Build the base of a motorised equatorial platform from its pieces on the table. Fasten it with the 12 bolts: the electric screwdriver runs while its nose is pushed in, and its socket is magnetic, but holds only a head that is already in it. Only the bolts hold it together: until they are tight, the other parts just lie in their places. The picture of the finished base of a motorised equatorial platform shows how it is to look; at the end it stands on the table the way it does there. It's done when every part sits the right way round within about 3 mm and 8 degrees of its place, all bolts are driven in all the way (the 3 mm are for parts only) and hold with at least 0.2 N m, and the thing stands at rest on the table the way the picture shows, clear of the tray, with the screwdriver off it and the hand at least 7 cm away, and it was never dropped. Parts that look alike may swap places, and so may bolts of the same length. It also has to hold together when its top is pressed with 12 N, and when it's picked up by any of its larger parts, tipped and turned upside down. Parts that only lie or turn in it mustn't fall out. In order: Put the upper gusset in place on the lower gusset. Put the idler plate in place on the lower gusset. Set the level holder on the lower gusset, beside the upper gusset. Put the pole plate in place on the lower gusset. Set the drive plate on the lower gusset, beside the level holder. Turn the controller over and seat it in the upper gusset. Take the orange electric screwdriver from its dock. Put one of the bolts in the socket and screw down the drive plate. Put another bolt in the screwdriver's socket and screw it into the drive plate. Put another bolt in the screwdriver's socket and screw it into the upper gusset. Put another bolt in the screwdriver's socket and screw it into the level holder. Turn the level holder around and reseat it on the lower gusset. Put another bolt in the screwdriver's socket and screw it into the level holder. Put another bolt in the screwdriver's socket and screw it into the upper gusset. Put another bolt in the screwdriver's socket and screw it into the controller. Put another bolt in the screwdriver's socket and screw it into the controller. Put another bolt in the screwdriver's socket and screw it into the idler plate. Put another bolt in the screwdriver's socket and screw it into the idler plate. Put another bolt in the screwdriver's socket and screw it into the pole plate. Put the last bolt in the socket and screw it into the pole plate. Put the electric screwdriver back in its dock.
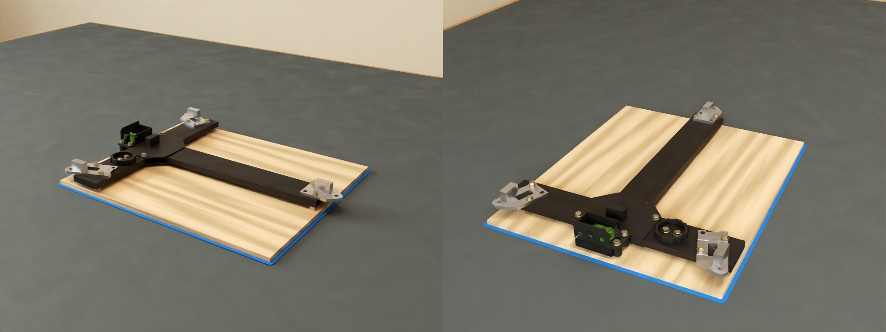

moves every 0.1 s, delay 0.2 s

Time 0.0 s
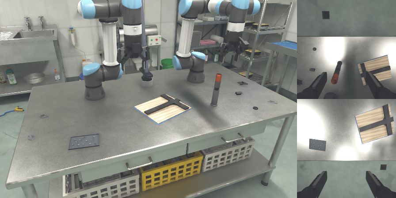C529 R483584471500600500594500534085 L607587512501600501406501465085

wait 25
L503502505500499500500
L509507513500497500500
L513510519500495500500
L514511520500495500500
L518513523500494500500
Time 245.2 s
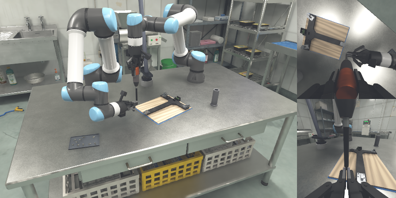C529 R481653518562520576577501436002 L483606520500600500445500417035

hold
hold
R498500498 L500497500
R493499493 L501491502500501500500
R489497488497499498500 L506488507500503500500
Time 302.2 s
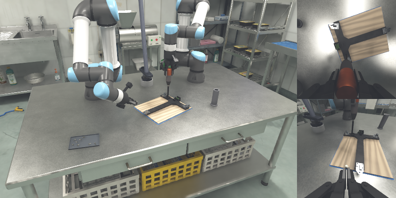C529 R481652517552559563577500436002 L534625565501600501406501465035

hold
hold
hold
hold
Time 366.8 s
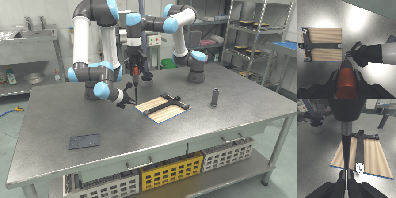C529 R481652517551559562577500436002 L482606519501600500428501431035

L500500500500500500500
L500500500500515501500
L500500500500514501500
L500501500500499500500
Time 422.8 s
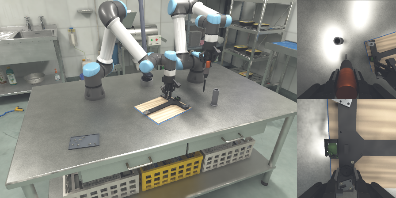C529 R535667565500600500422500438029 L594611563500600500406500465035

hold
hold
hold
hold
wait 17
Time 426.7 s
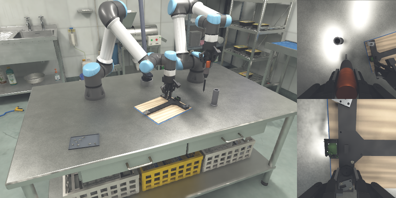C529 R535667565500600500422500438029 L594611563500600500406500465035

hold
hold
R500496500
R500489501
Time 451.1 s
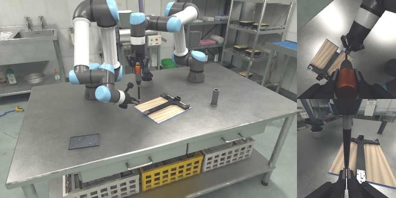C529 R484652521555551566577500436002 L486606523500600500404500526035

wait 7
L500500500500499500500
L500500500500484500500
L500500500500466500500
L500500500500457500500
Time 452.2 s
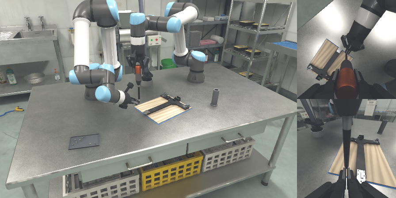C529 R484652521555551566577500436002 L486606523500600500403500522035

L499500500499456500500
L500499500499467500500
L500499500500485500500
L500499499500503500500
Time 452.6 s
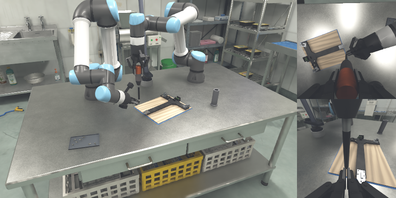C529 R484652521555551566577500436002 L486606523501600499408501461035

L500499500500517500500
L500499500500512500500
L500499500500496500500
L500499500500492500500
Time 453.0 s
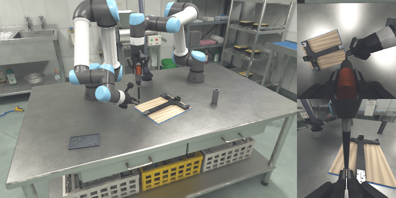C529 R484652521555551566577500436002 L486606523501600499405500468035

L500500500500499500500
L500500500500503500500
hold
L500499500
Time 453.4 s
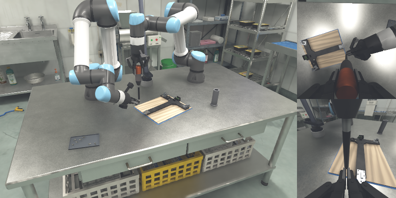C529 R484652521555551566577500436002 L486606523501600499407501464035

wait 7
L500500500500494500500
L500500500500477500500
L500500500499461500500
L500500501499456500500
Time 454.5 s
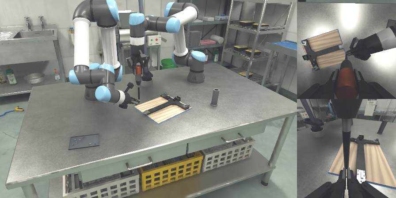C529 R484652521555551566577500436002 L486606523501600499408501461035

L500500500500458500500
L500500500500474500500
L500500500500493500500
L500500500500510500500
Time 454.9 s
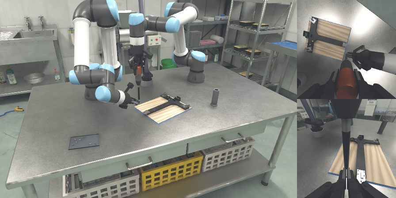C529 R484652521555551566577500436002 L486606523502600499447500415035

L500500500500517500500
L500500500500506500500
L500500500500492500500
L500501500500494500500
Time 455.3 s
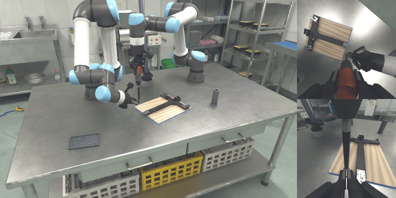C529 R484653521555551566577500436002 L486606523502600499445500416035

L500501500500502500500
hold
hold
hold
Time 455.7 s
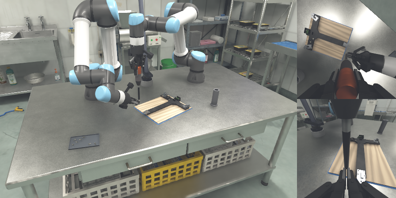C529 R484653521555551566577500436002 L486606523502600499446500416035

hold
L500500500
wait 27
R500499500500500500509
hold
hold
hold
hold
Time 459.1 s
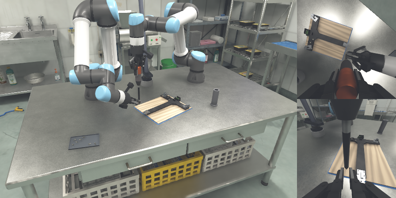C529 R484652521555552566577500436014 L486607523502600500446501416035

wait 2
R497497496 L502494501500501500500
R493493492 L504489503
R488492486496496497500 L512490510500504500500
R484492480491492492496 L521496519500509500500
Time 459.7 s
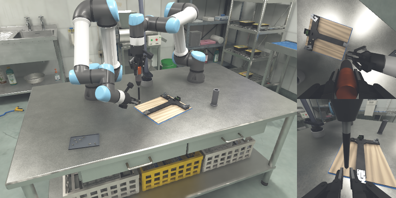C529 R483652521555551566577500436015 L486606524502600500445501416035

R483497477486488488500 L529498525500512500500
R483502477482485486500 L534498529500513500500
R484505479481483485500 L537498530500513500500
R484505480481482485500 L538499530500513499500
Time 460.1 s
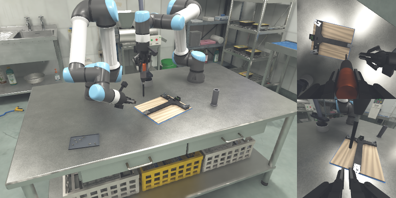C529 R477649513554554565582484446012 L495604531501600499436500424035

R484505480480482485500 L537499530500513499500
R484505478480482485500 L537498531501513499500
R483505478481481485503 L537498531501513499500
R483504478481481486500 L538498530500514499500
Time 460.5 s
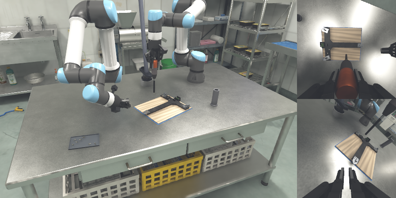C529 R469651503550561561585452478011 L511604544500600498421499438035

R483504479481480487495 L537497530500513500500
R484504480481479487500 L535497529501512499500
R484505480482479488500 L526504521501509499500
R483506479482479488500 L516513512500506499500
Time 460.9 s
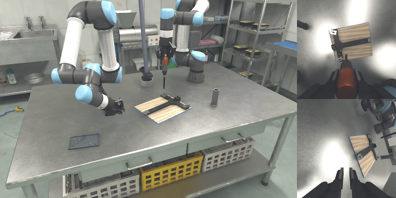C529 R462653494547567557572433519011 L528603558500600499410499456035

R483507478482478488500 L507519505
R484506478483478489500 L502521502
R484505477483477489500 L500522500
R484505477483477489500 L500521499
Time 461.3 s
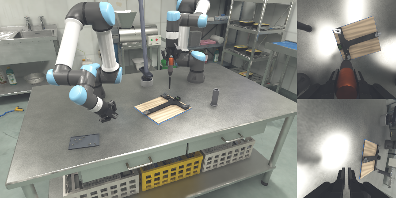C529 R454656484543574552546432558007 L536609564500600499406500465035

R483506478484477490500 L501518499
R483506479484476490500 L500514499
R482505479484475490500 L500508500
R482505479484475491500 L500502500
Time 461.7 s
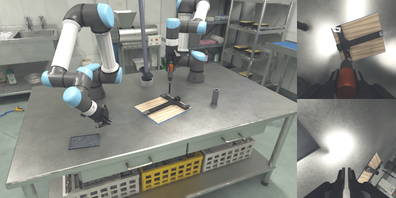C529 R447659474538579547510446583007 L536618564501600499406500465035

R481505478484475492500
R481505478486475492500
R481504477486475493500
R482505477486475494500
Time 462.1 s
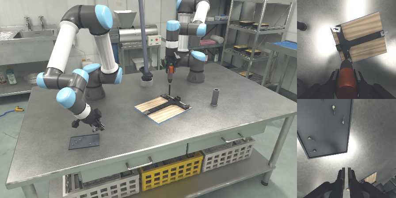C529 R439661464533585541469469590007 L536621564501600499406500465035

R484504479487476494500
R488505483490479495500
R492503487492485497500
R495502491494490498500
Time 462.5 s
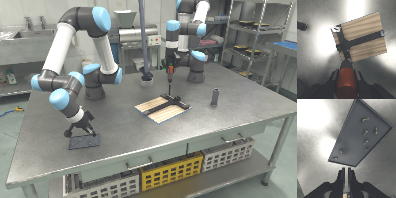C529 R431663454528590535435491575007 L536621564501600499406500465035

R497501494
R499501498499498500500
hold
hold
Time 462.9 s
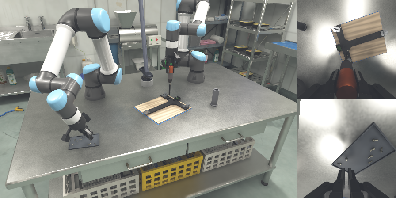C529 R428664449525591532422500563007 L536621564501600499406500465035

hold
hold
hold
hold
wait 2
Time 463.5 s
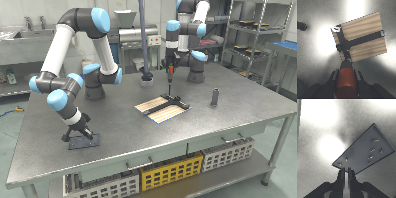C529 R428664449525592531422500563007 L536621564501600499406500465035

hold
hold
hold
hold
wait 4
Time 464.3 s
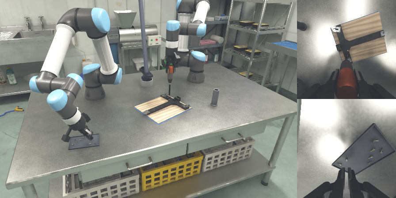C529 R428664449525592531422500563007 L536621564501600499406500465035

hold
hold
hold
hold
hold
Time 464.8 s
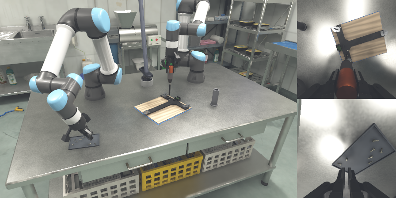C529 R428664449525592531422500563007 L536621564501600499406500465035

hold
hold
hold
hold
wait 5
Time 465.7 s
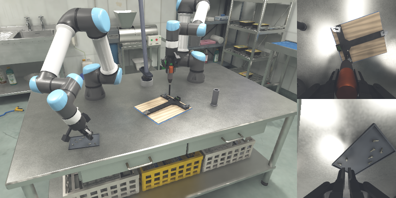C529 R428664449525592531422500563007 L536621564501600499406500465035

hold
hold
hold
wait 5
R500503500500501499500 L499500499
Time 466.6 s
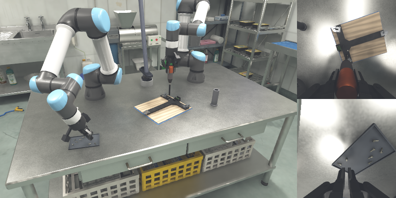C529 R428664449525592531422500563007 L536621564501600499406500465035

R499507501 L499502499
R499510501 L499503499
R500510500 L500502500
R500509500 L500502500
R500507499500501500500 L500501500
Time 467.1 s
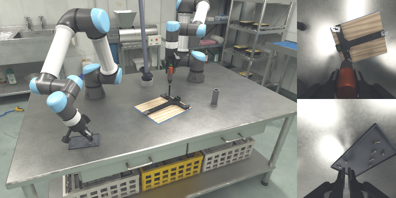C529 R428667449526591531422500563007 L536622564501600499406500465035

R500504499 L500501500
R500502500500500500503 L500501500
R500501501500500500503 L500501500
R500500501500500500489 L500501500
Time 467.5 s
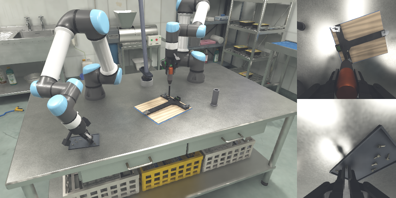C529 R428670449526591531423500564007 L536623564501600499406500465035

R500500500
hold
hold
hold
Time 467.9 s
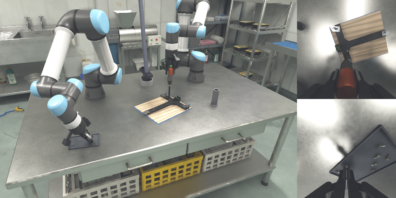C529 R428670449526591531423500564002 L536624564501600499406500465035

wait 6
R500499500
R500494500 L500501500
R500486500 L500503500
R503482503502504501500 L500504500
R506483508504509502500 L500504500
R509489511506512503500 L500505500
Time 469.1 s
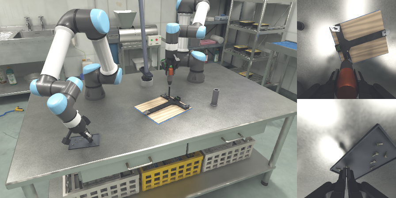C529 R428667450526591531423500564002 L536624564501600499406500465035

R511494513507514504500
R511498515508516504500
R511498515508516504500
R511498514508516504500
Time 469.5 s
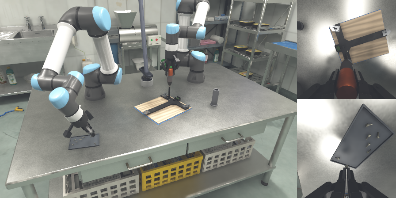C529 R432662454527590534436491576002 L536625564501600499406500465035

R512498514507516504500
R511498514507516504500
R511498514508516504500 L500504500
R511498514509515504500
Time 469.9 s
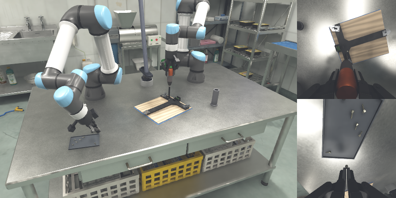C529 R437661461531588537457478588002 L536625564501600499406500465035

R512498515509515505500
R511498514508515505500
R511498514508515505500
R511498514509515505500
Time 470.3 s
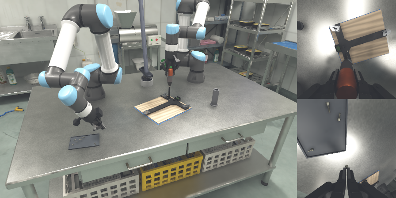C529 R442660467534585540481465592002 L536625564501600499406500465035

R511498514509515506500
R511498515509515506500 L500504501
R511498515509515505500
R511498514509514505500
